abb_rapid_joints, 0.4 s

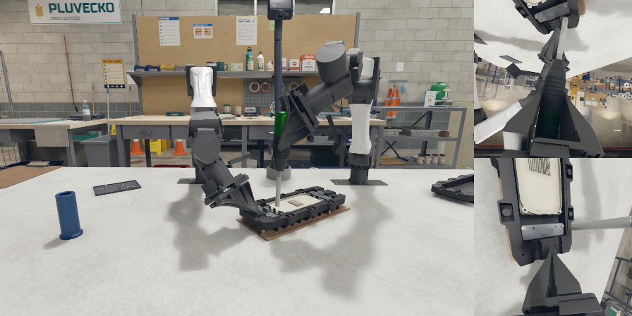R joints 10 20 108 29 61 59, 433 -115 54, 26 54 -80, 59 57 57, 0. L joints 33 25 67 44 49 -38, 433 -57 209, 7 -84 -54, 100 5 5, 35. Camera 1019 -143 312, -97 -3 -22, -3 100 0
T_ROB_R: MoveAbsJ [10.3,19.8,107.9,29.0,61.2,58.6], vmax, fine, tool0;
T_ROB_R: g_MoveTo 0.3;
T_ROB_L: MoveAbsJ [33.4,25.5,67.2,43.5,48.8,-37.9], vmax, fine, tool0;
T_ROB_L: g_MoveTo 35.2;

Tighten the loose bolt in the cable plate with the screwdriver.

T_ROB_R: g_MoveTo 0.7;
T_ROB_L: g_MoveTo 25.2;
